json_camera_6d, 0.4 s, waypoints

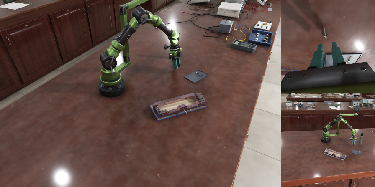R 257 -191 1426, 20 85 49, 65 -49 58, 24. Camera 1572, -2 -77 -63
{"arm": {"position": [0.257, -0.191, 1.426], "rotation": [-0.735, -0.195, 0.650, 0.647, -0.489, 0.585], "gripper": 0.024}}

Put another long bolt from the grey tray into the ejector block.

{"arm": {"position": [0.295, -0.202, 1.401], "rotation": [-0.885, -0.110, 0.452, 0.433, -0.547, 0.716], "gripper": 0.024}}
